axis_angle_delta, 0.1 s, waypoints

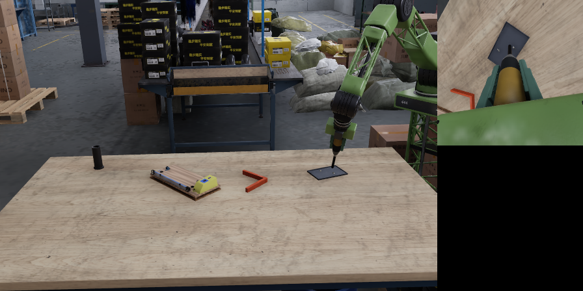R 886 99 144, -24 -33 -91, -53 83 -16, 34. Base. Camera 2242 1248 845, -52 -77 -37, -82 57 -3

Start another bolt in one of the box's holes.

position: 0.7 0.7 -0.7; rotation: -0.25 0.46 0.85 12.7; gripper: 2.4
base: 0.0 0.0 0.0
